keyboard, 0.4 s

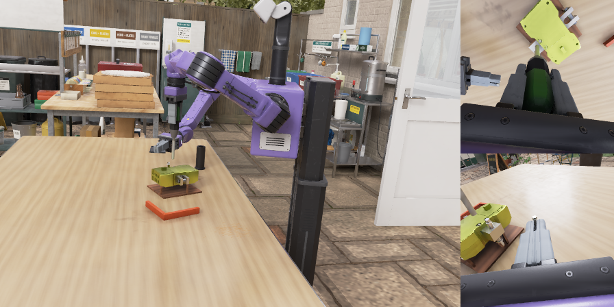R -265 451 1712, -40 16 -90, -91 1 40, 2. L -184 299 1579, 0 100 0, -32 0 -95, 32. Base. Camera 1320, 2 25 97, 100 -7 0

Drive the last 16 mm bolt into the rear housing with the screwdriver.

L> a46 r33 w55 x6
